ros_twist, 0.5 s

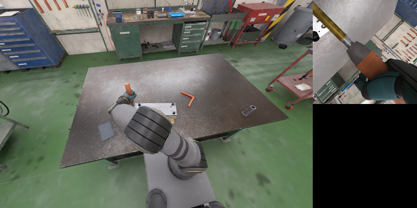R 491 177 1047, 51 -84 -19, 81 54 -23, 0, tips 30 55 86, 17 30 59, 4 29 59. Base. Camera 11 145 1543, 58 -12 -80, -20 -98 0

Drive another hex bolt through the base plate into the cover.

twist: {linear: {x: -0.053, y: 0.001, z: 0.008}, angular: {x: 0.01, y: -0.27, z: 0.01}}
gripper: {position: 0.000}
thumb: {thumb_x: 0.000, thumb_y: 0.000, thumb_z: 0.000}
index: {index_x: 0.000, index_y: 0.000, index_z: 0.000}
middle: {middle_x: 0.000, middle_y: 0.001, middle_z: -0.003}
cmd_vel: {linear: {x: 0.000, y: 0.000}, angular: {z: 0.000}}
